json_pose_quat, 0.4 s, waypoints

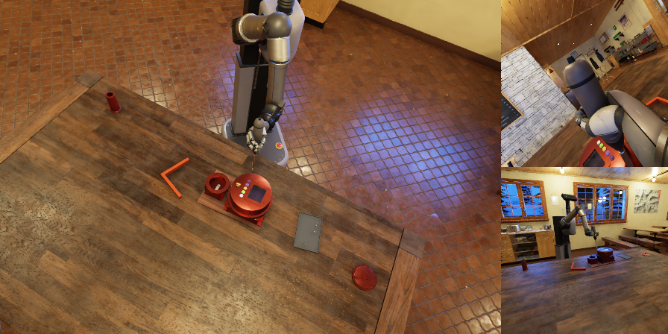R 576 -205 277, 100 -1 1, -1 -100 4, 0, tips 14 39 101, 18 46 104, 3 46 104, -11 44 102. Base. Camera 1157 -460 1168, -49 20 -85, 22 97 10
{"arm": {"position": [0.576, -0.205, 0.277], "rotation": [0.018, 0.704, 0.009, 0.710], "gripper": 0.000, "thumb": [0.014, 0.039, 0.101], "index": [0.018, 0.046, 0.104], "middle": [0.003, 0.046, 0.104], "ring": [-0.011, 0.044, 0.102]}, "base": [0.000, 0.000, 0.000]}

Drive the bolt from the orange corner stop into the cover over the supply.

{"arm": {"position": [0.581, -0.206, 0.255], "rotation": [0.021, 0.699, 0.012, 0.714], "thumb": [0.017, 0.047, 0.098], "index": [0.017, 0.038, 0.101], "middle": [0.003, 0.045, 0.103]}}
